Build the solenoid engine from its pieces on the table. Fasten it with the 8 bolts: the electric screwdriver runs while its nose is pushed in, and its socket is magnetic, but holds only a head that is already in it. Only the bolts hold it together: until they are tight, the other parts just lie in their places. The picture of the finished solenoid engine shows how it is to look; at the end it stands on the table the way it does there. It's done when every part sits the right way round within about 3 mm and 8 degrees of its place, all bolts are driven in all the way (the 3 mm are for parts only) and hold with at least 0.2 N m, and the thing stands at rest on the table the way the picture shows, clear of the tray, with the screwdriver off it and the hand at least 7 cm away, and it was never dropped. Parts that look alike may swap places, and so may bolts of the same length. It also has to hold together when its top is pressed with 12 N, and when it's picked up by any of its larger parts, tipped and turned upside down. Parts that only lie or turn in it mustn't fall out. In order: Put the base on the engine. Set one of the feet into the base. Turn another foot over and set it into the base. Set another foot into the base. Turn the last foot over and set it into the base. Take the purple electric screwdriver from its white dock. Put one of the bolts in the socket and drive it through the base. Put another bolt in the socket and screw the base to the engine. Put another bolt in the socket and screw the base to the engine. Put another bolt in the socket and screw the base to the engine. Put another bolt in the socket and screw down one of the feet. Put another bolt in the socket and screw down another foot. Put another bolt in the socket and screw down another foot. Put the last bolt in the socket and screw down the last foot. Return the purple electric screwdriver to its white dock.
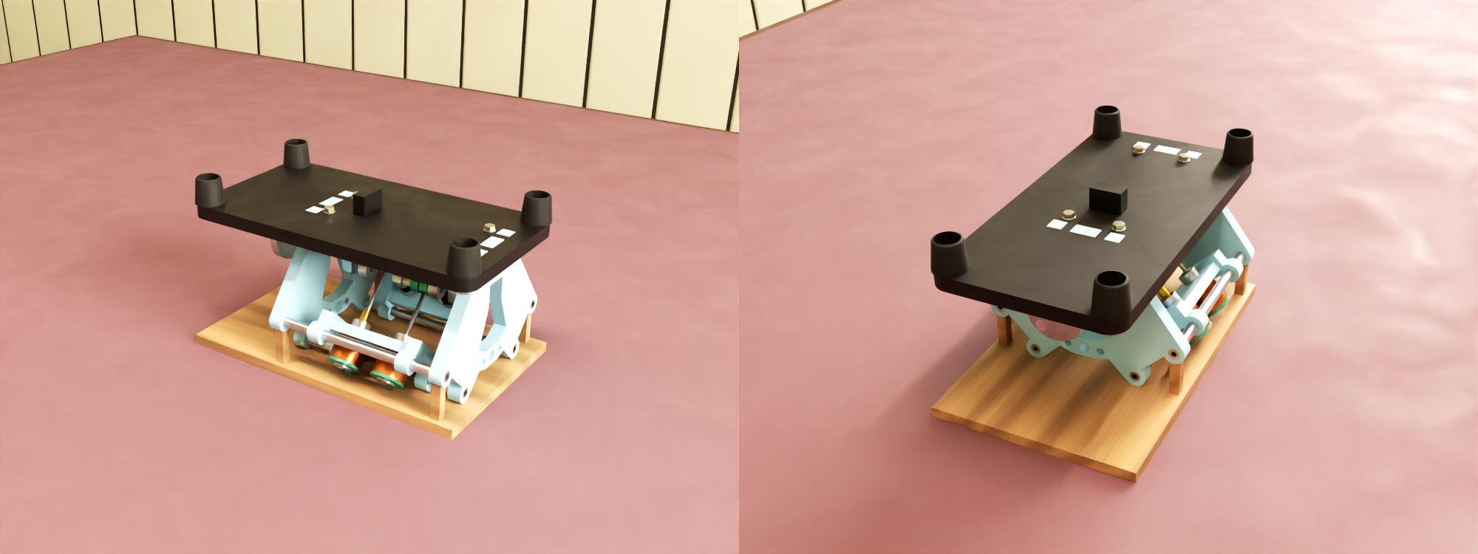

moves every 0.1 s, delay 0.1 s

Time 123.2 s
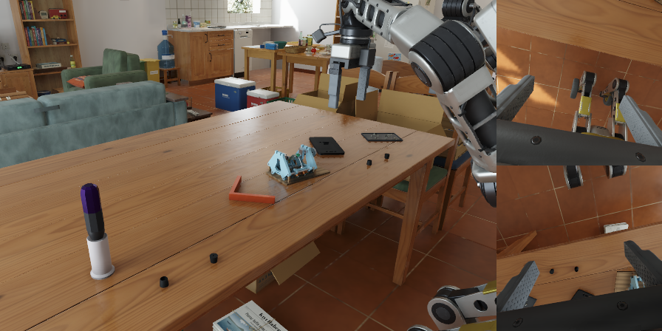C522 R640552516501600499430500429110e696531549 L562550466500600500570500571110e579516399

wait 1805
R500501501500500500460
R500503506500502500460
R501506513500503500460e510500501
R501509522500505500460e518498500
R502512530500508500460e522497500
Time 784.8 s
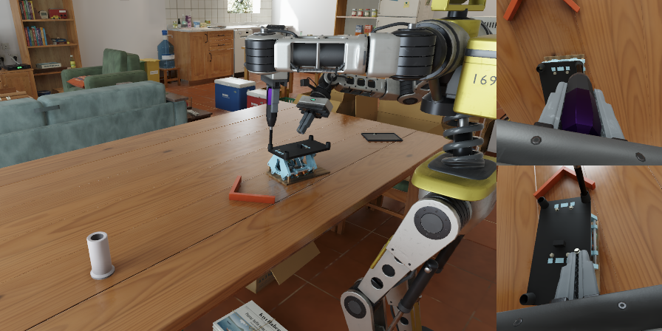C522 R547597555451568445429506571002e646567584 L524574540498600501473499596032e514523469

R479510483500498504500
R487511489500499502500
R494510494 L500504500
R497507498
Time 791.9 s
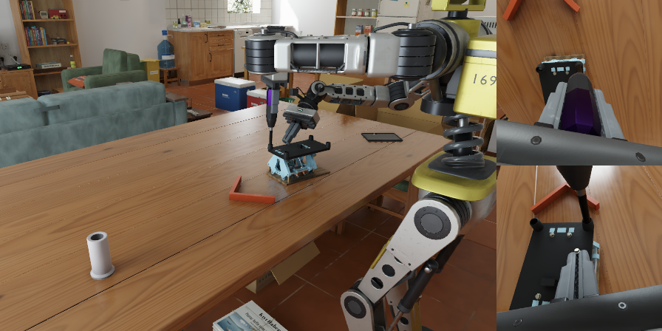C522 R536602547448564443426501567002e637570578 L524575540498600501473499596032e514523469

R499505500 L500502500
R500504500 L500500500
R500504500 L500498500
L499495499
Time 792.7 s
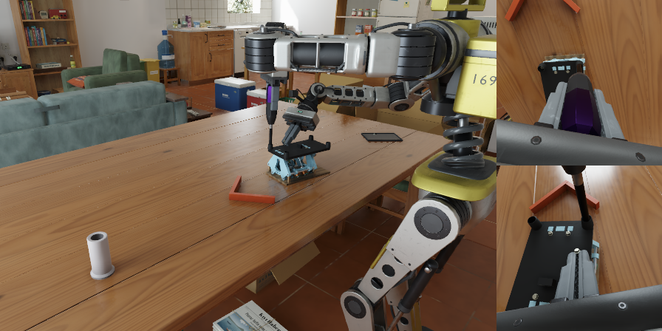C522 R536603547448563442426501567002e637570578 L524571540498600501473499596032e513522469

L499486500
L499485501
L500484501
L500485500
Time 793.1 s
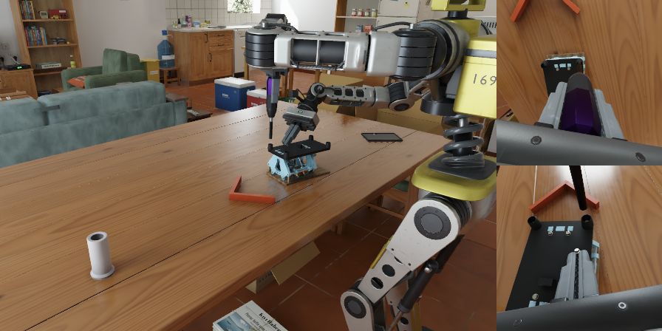C522 R536603547448563442426501567002e637570578 L523566540498600501473499596032e514519469

R500502500 L504487502
R501500500 L510489506
R503495501500500501500 L520491511
R506489503498500502500 L530494515
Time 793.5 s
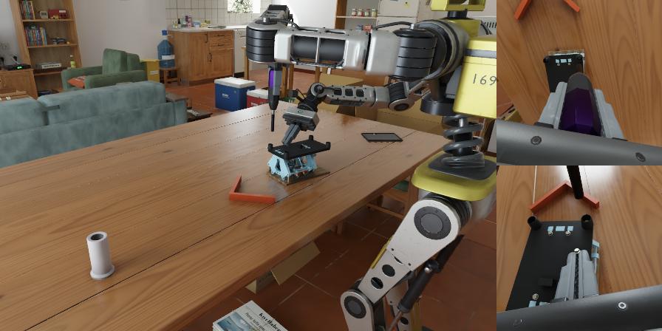C522 R536603547448564443426501567002e637570578 L525560541498600501473499596032e514517471

R512486506495500505500 L536496518
R520487510491500507500 L538497520
R525490512489500509500 L539497520
R528492514488500511500 L539497519
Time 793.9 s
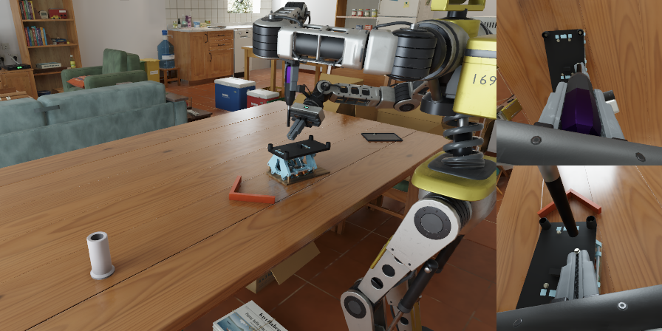C522 R541598550444556438426501567002e644572580 L540558549498600500473499596032e519516481

R530496515487500512500 L538498519
R531498515486500512500 L538498520
R530501515487500512500 L534498517
R528502514488500511500 L526500513
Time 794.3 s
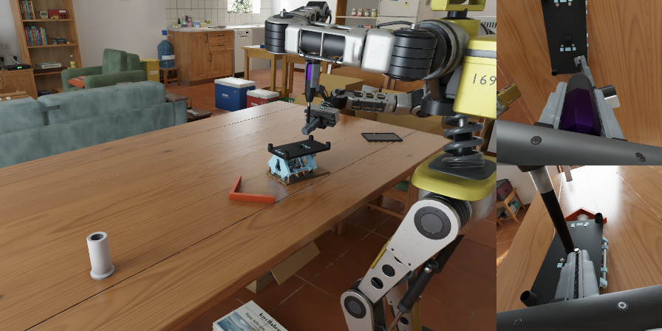C522 R554596556436533430426501568002e660577577 L557558557499600500473499596032e526515493

R522502510491500508500 L516503508
R515502507494499506500 L507505503
R508501504496499503500 L501505500
R502499501498500501500 L500503500
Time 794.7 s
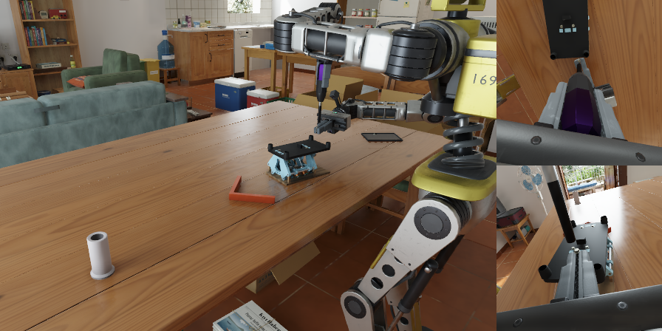C522 R564597561433514427426500567002e667580573 L565559561499600501473499596032e531515499

L500501500
hold
hold
R500500500
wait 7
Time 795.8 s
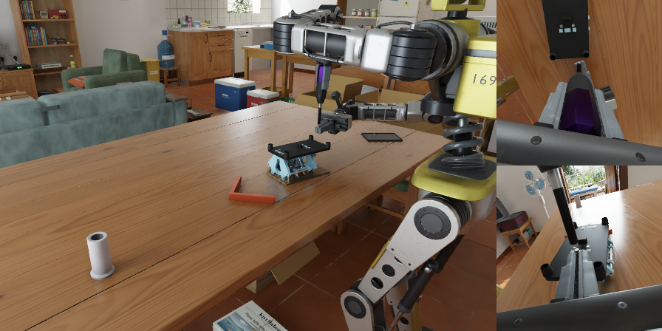C522 R565596561433512427426501567002e667580573 L565560561499600501473499596032e531515499

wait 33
L500500500
L500502500
L499505500
L499505500
L500504500
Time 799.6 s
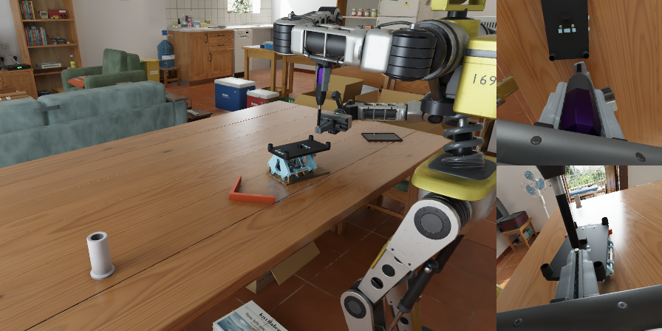C522 R565596561433512427426501567002e667580573 L565562561499600501473499596032e531516499

L501505500
L500506499
L500508499
L500508500
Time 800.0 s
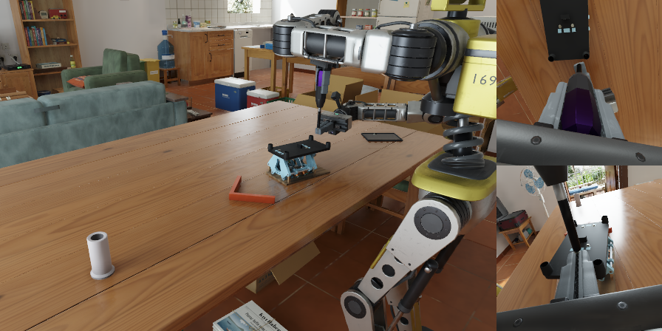C522 R565597561433513427426501567002e667580573 L565564561499600501473499596032e531517499

R500496500 L500504500
L500499499
R500496500 L499497499
L500498500
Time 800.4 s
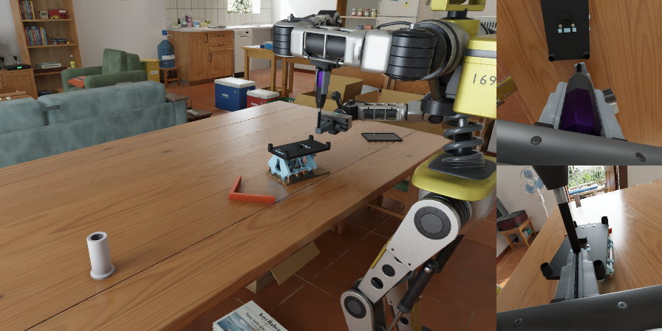C522 R565597561433513427426501568002e668580573 L565564561499600501473499596032e531517499

L500499500
hold
hold
hold
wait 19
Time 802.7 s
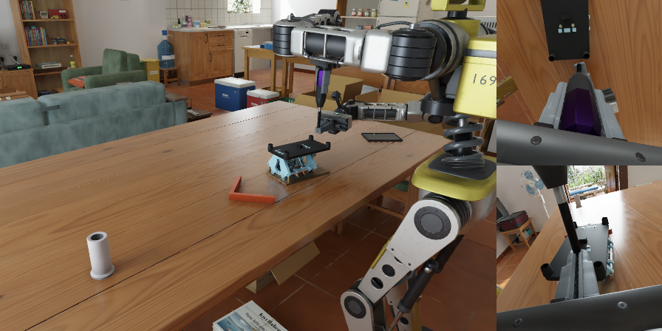C522 R565596561433512427426501567002e667580573 L565563561499600501473499596032e531517499

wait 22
R500500500500500500515
R500500500500500500508
hold
hold
hold
hold
hold
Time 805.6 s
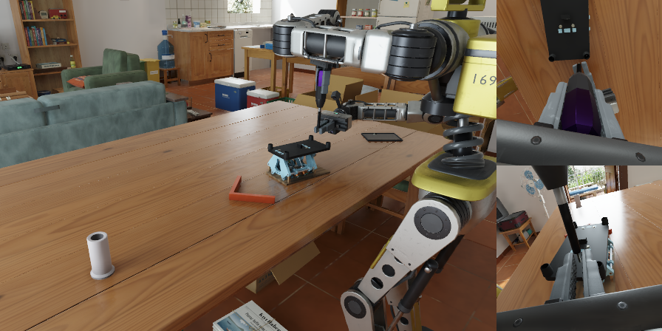C522 R565596561433512427426501567010e667580573 L565564561499600501473499596032e531517499

R501500500
R502500501
R505499505 L500498498
R509497510501500499500 L501499496
R515499517503500497500 L505499488
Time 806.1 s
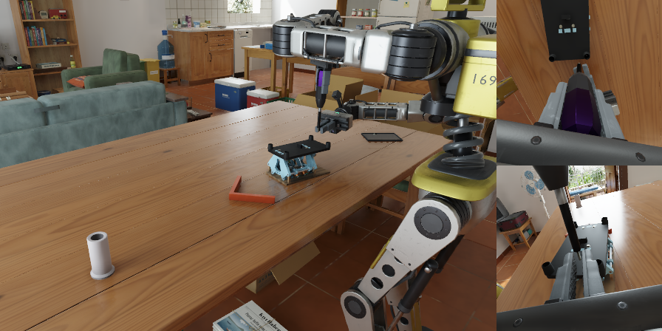C522 R566596563433512427426501567010e668580573 L565564561499600501473499596032e530517498

R521501523504500495490 L509499479
R526504529507500491500 L511501473
R529508533510501488500 L512505471e489500487
R530510535511501486500e516481514 L510508477
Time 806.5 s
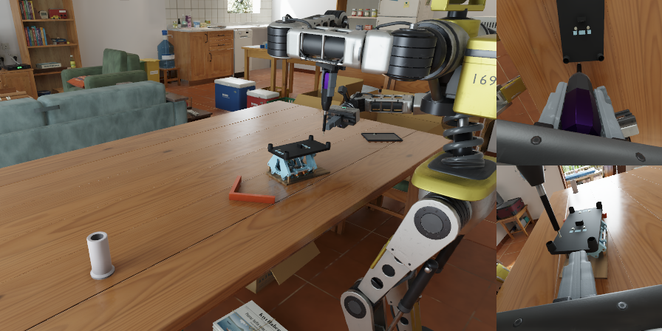C522 R576597574435526429427503568000e674575578 L569564551499600501473498596032e527518495

R531512535512501485500 L506510487e496504495
R532513535512501485500 L503510495
R532510537512501486500 L501506499
R533512536512501486500 L500505499
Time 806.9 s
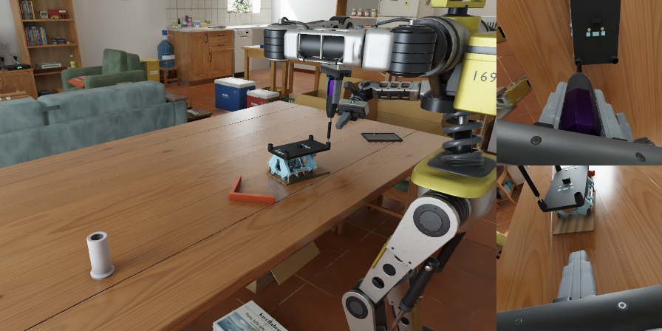C522 R590602589442551437429506570000e681565584 L571569546499600501473499596032e525519492

R533511537513502486500
R533511537513502486500 L500500500
R533511537512502486500
R533510537512502486500 L500499500
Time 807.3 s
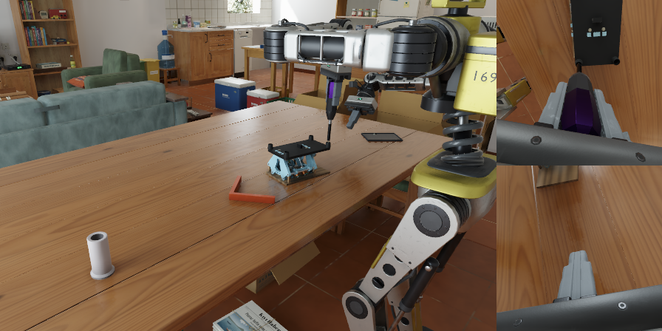C522 R604607606454573450432508573000e686557588 L571570546499600501473499596032e525520492

R533510537513502486500e505491506
R533510537513502486500
R533510537513503486500
R532509538514503486500
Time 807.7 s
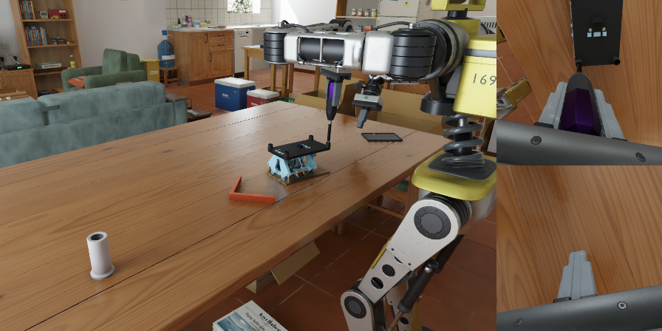C522 R619611622470589466437507577000e688552591 L571570546499600501473499596032e525521492

R533509537514503486500
R532508536513503487500
R532508536513503488500
R529509531512502489500
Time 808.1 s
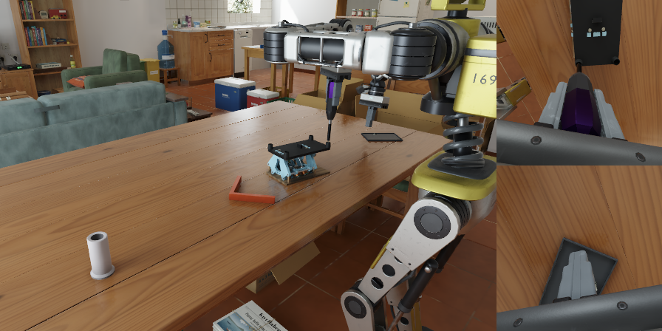C522 R633615638488598486441504581000e688549592 L571570546499600501473499596032e525521492

R523512525509501491500
R514514516506501494500
R507515508504501497500
R503512503
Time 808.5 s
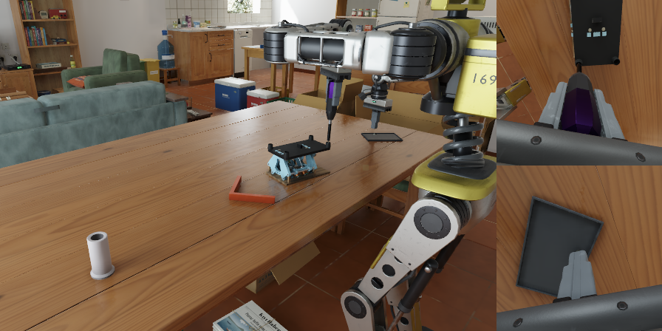C522 R642621647499600498443501582000e686549593 L571570546499600501473499596032e525521492

R501508501
R500504500
hold
hold
